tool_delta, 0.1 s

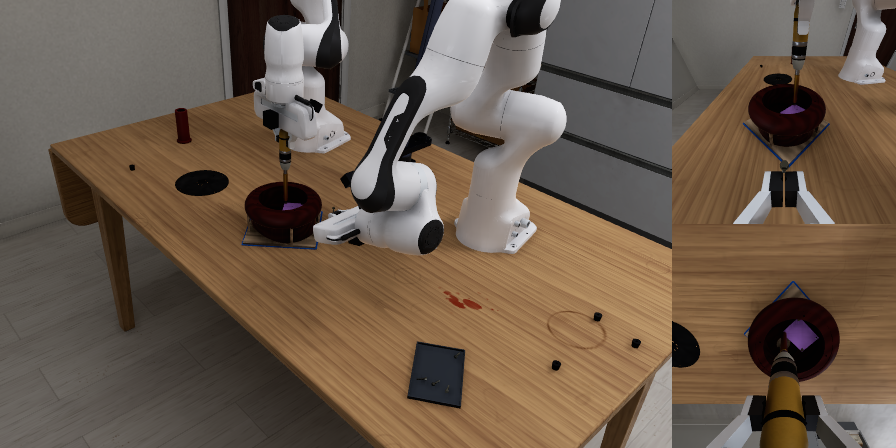R -106 627 1379, -1 100 -1, 66 0 -75, 30. L 22 720 1184, -63 29 72, 75 0 66, 2. Camera 859, 1 53 85, 100 -3 0

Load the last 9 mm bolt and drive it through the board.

R500500478500500500470 L500500500500500500498
